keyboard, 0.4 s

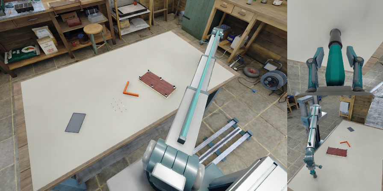R 540 765 991, 0 100 -1, 64 1 76, 56. Base. Camera 902, 0 79 61, 100 0 0

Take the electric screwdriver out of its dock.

> d1 x40
